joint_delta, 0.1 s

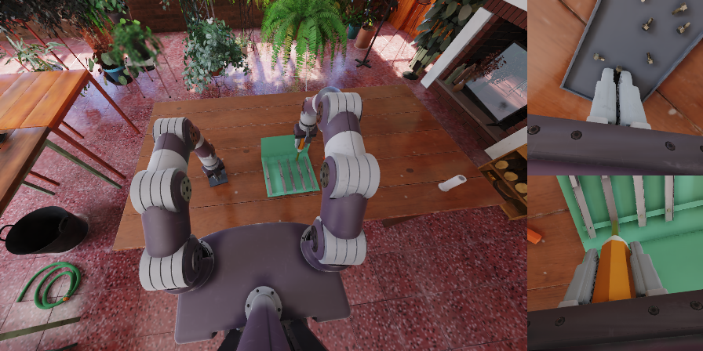R joints 8 42 27 64 1 47 -8, 547 -259 907, 0 1 -100, 1 100 1, 35. L joints -1 54 26 78 0 22 -146, 488 178 775, 0 0 -100, 54 -84 0, 7. Torso joints 726. Base. Camera 10 -9 1585, 49 -6 -87, -12 -99 0

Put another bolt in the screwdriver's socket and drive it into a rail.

R499503501499500498501490 L501502500499500499499501 B500500500
